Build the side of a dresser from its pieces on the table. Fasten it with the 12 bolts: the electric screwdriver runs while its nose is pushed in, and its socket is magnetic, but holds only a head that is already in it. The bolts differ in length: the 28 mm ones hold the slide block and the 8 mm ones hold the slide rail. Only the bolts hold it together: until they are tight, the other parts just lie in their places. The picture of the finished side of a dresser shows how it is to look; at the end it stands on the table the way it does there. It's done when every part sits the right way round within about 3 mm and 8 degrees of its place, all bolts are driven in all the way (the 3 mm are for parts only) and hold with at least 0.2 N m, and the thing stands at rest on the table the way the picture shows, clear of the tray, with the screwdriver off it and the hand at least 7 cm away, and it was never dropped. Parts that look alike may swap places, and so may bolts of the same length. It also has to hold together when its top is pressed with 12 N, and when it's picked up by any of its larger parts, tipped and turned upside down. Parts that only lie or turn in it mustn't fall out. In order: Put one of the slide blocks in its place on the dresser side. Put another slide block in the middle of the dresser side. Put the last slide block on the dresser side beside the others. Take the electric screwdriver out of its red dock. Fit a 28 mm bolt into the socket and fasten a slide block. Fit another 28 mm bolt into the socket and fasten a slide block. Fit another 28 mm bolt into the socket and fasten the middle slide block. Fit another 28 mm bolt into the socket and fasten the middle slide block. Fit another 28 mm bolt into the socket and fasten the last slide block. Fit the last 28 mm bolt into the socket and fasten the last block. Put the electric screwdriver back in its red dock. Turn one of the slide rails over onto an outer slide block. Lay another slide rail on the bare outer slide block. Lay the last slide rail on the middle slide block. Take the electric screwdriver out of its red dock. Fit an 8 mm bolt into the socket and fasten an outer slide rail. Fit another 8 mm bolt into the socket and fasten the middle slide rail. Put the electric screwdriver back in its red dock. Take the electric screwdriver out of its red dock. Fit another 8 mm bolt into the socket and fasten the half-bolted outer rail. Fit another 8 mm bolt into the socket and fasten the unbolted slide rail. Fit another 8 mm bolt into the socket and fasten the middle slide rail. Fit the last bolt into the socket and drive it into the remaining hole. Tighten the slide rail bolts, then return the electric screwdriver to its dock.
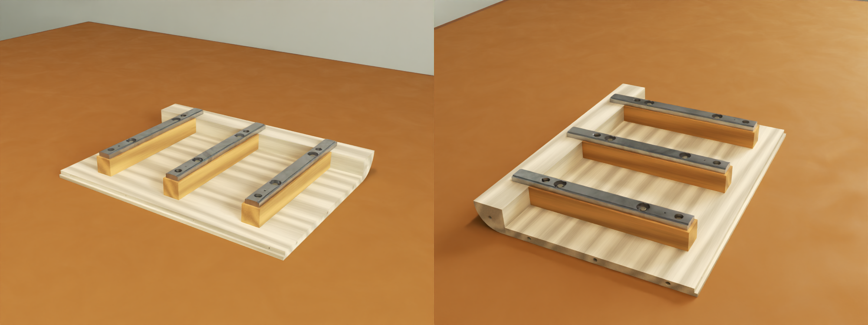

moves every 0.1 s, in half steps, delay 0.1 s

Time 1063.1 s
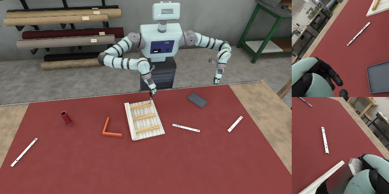C549 R516701437502599517548514413026t513518604i517557606m503554605e434662477 L632704465500600500521500598002t514472591i515449592m505464563e668679553

R520512465529500518500
R518508469527500514500
R514502473523500513500t501521494
R509484484518500508500
R504464495
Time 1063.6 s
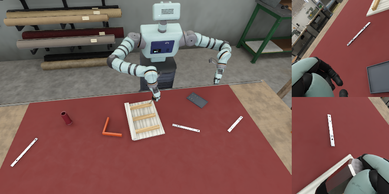C549 R521703427489591540544541420025t513518604i518557606m503554606e452660468 L632704465500600500521500598002t514472591i515449592m505464563e668679553

R494450508502504495500t501522494m500491496
R483444523499506487500
R474450539495506478500
R469460550490506474500
R466460561486504474500
